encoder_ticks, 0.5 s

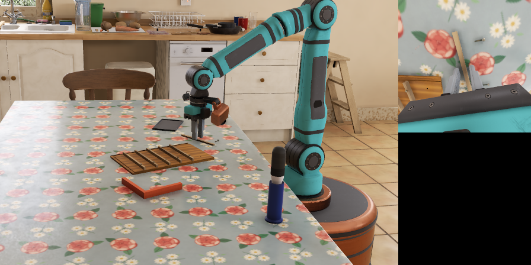R joints 19 -5 124 0 60 -115, 530 -160 781, -1 0 -100, -99 -11 1, 23. Base. Camera 1828 1266 1395, -64 -70 -30, -74 67 3
2261,1992,3463,2046,2736,741,23,0,0,2048

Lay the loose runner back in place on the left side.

2209,1921,3483,1928,2752,846,44,0,0,2048
